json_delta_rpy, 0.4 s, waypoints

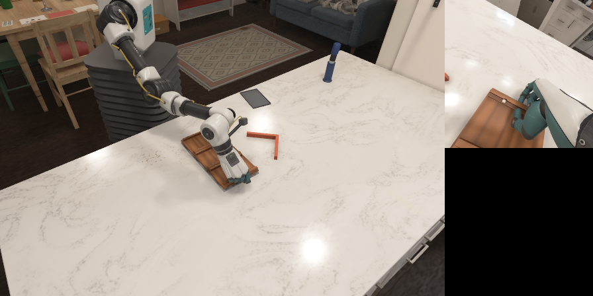R 621 -511 18, 2 27 -96, 74 -65 -17, 4, tips 18 33 106, 18 60 108, 7 45 63, -10 43 56, -22 41 51. Base. Camera 756 -1247 832, -19 72 -67, 97 25 -1

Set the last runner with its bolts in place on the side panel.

{"arm": {"position": {"x": 0.2, "y": -1.9, "z": 1.7}, "rotation": {"roll": 0.1, "pitch": 0.1, "yaw": 0.5}, "grip": 0.00, "thumb": {"thumb_x": -0.4, "thumb_y": 3.5, "thumb_z": -2.5}, "index": {"index_x": 0.3, "index_y": -4.5, "index_z": -1.5}, "middle": {"middle_x": 0.0, "middle_y": -0.2, "middle_z": 0.1}, "ring": {"ring_x": -0.5, "ring_y": -0.5, "ring_z": 0.0}, "little": {"little_x": 0.5, "little_y": -0.2, "little_z": 0.5}}, "base": {"forward": 0.1, "left": 0.0, "turn_left": 0.0}}
